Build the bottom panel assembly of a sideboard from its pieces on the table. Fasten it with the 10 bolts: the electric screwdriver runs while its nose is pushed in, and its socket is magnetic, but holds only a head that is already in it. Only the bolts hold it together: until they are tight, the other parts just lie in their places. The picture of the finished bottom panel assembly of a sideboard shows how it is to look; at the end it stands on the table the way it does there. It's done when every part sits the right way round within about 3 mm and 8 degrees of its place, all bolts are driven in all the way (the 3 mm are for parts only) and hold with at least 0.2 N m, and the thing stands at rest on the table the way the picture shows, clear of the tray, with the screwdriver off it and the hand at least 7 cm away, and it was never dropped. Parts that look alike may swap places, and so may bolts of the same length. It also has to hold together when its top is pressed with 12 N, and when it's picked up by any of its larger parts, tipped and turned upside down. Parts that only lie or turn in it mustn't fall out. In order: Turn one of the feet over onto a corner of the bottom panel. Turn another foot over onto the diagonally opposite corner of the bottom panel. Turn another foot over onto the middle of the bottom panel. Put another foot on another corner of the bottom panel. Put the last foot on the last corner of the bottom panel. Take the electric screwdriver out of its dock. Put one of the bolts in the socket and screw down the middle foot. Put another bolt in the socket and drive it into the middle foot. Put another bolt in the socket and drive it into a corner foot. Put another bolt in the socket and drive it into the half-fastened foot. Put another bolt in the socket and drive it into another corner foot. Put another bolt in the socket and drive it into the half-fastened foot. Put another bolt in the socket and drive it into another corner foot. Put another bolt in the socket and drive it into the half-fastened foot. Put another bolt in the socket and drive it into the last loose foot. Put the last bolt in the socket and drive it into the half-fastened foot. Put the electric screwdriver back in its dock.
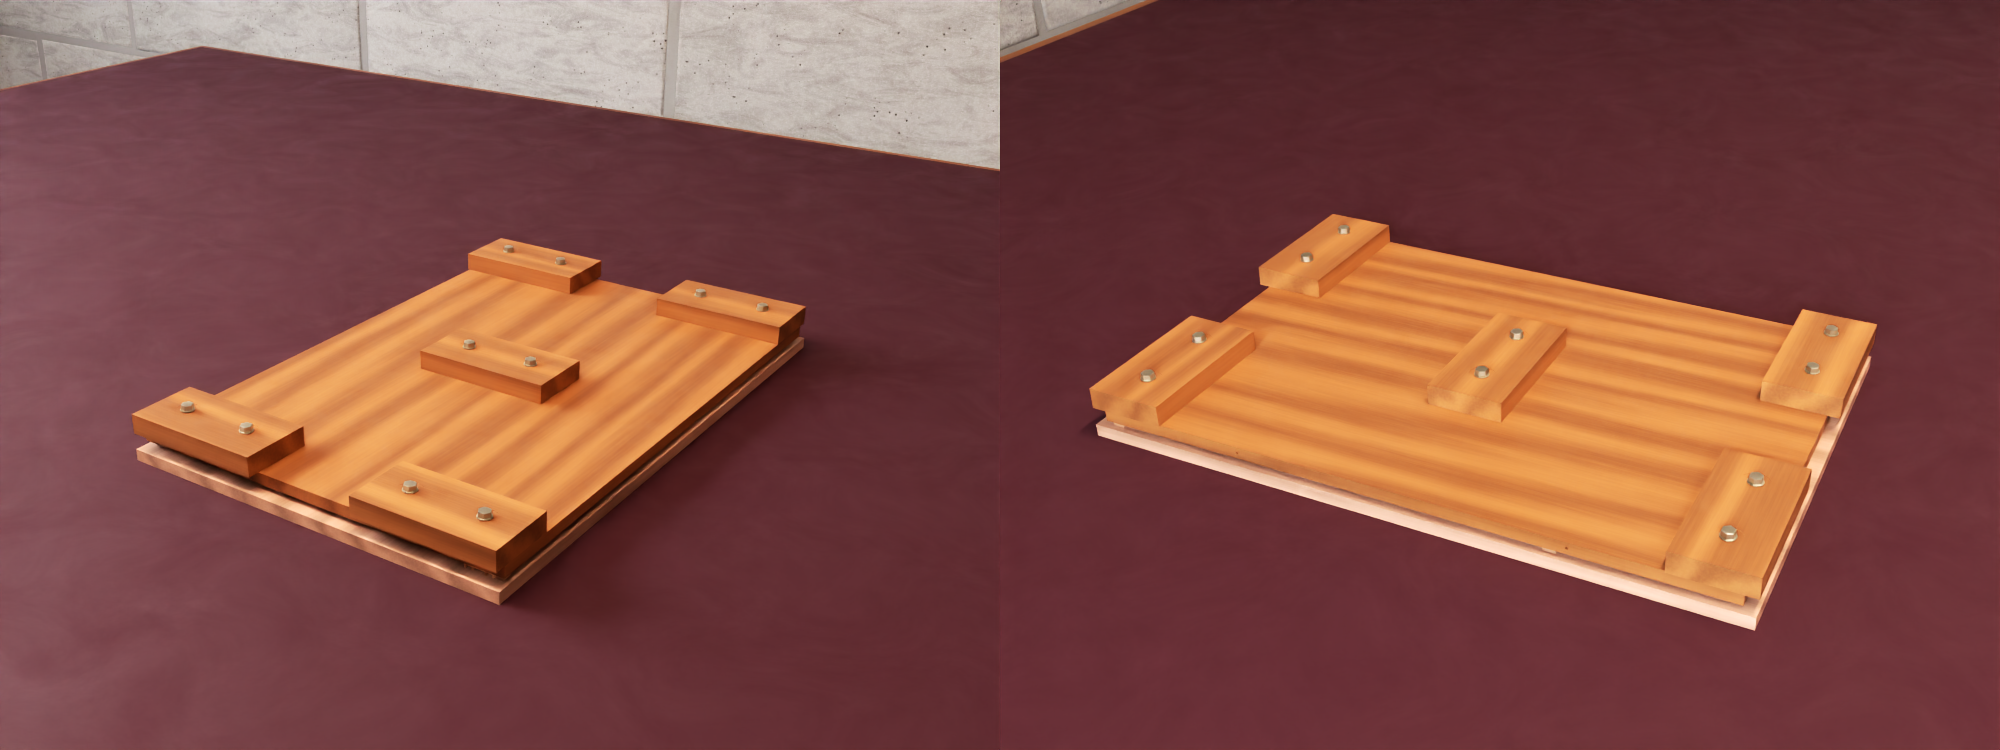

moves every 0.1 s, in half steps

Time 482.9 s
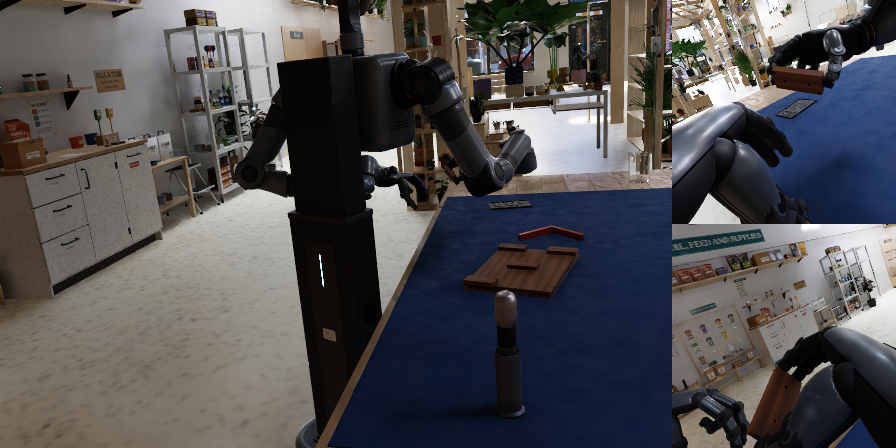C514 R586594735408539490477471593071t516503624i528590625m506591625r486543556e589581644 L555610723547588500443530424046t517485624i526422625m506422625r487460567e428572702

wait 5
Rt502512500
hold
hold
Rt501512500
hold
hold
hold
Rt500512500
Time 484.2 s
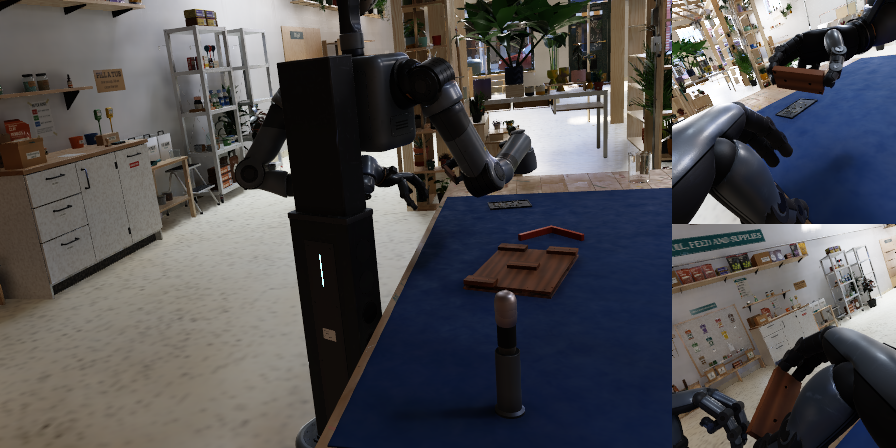C514 R586594735408539490477471593071t517503623i528590625m506591625r486543556e589581644 L555610723547588500443530424046t517485624i526422625m506422625r487460567e428572702

hold
hold
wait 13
Rt502512500
hold
hold
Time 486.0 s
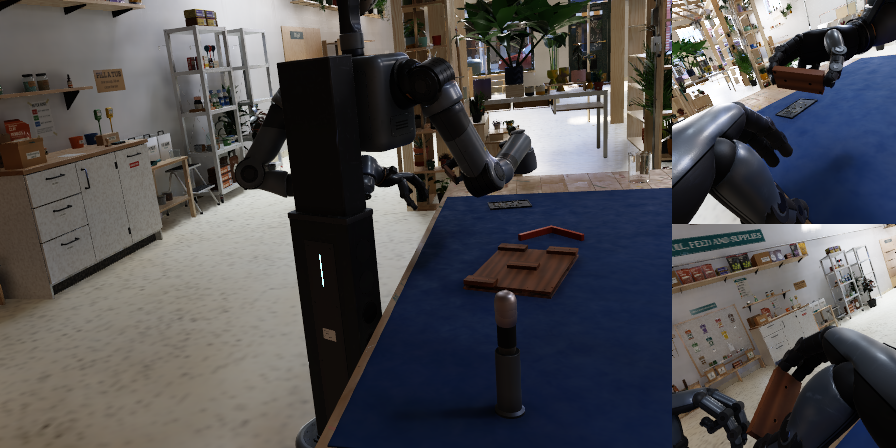C514 R586594735408539490477471593071t517503623i528590625m506591625r486543556e589581644 L555610723547588500443530424046t517485624i526422625m506422625r487460567e428572702

hold
Rt500512500
hold
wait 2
Rt501512501
hold
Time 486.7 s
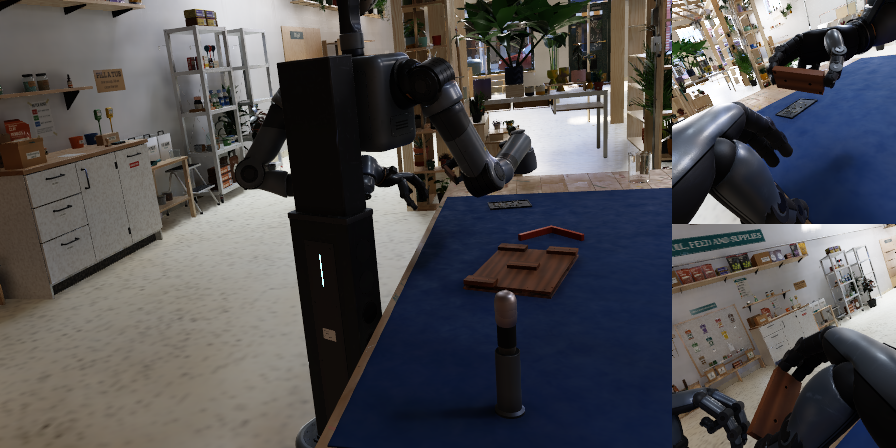C514 R586594735408539490477471593071t516503623i528590625m506591625r486543556e589581644 L555610723547588500443530424046t517485624i526422625m506422625r487460567e428572702

hold
hold
hold
hold
Rt502512500
hold
hold
Rt501512500
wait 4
Rt500512500
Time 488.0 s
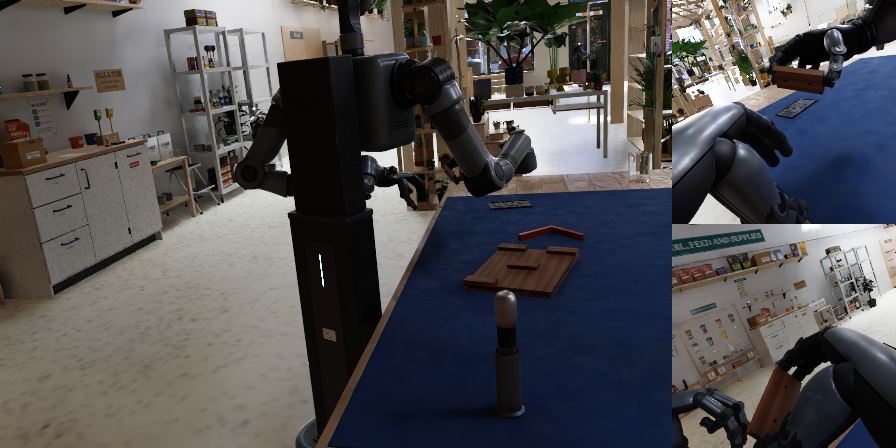C514 R586594735408539490477471593071t517503624i528590625m506591625r486543556e589581644 L555610723547588500443530424046t517485624i526422625m506422625r487460567e428572702

hold
hold
B500500497
R504500494500502500500 L503500497500502500500 B502500489
R511500485500504500500 L510500492500506500500 B503500477
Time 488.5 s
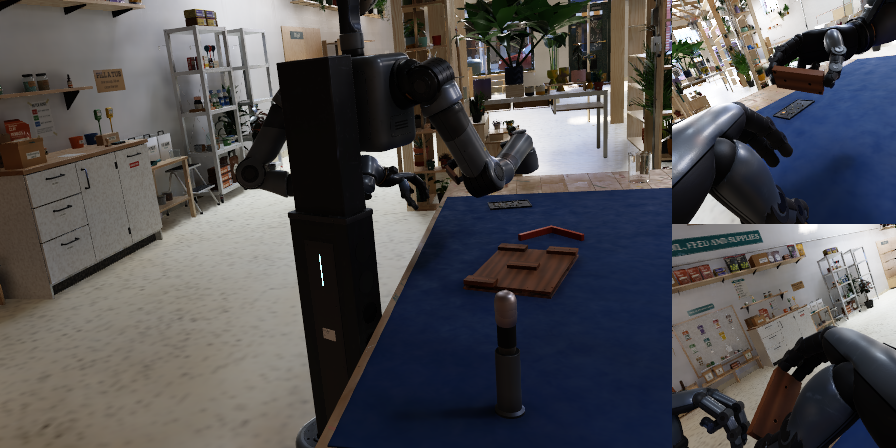C514 R587594734408539491478471593071t516503623i528590625m506591625r486543556e589581643 L555610723547588499441530425046t517485624i526422625m506422625r487460567e429572703

R519500478500508500500 L517500487500508500500 B505500466
R522500472500510500500t502512500 L519500482500510500500e513510517 B506500457
R521500471501510502500 L518500480500510500500 B508500449
R517500472501508502500 L515500484500508500500 B509500441
R512500474500506500500 L511500485500506500500 B510499435
